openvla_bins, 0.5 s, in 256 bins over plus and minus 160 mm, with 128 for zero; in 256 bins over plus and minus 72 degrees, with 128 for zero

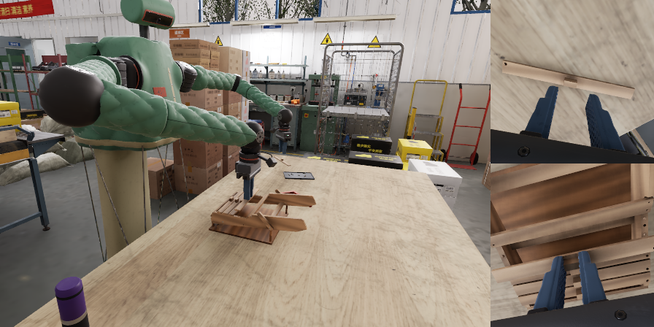R 11 106 978, -3 96 30, -37 26 -89, 17. L 223 -74 1711, -3 95 30, -34 -29 90, 34. Camera 1248, 3 -96 -29

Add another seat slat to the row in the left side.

128 137 131 127 128 128 0 128 128 128 128 128 128 78
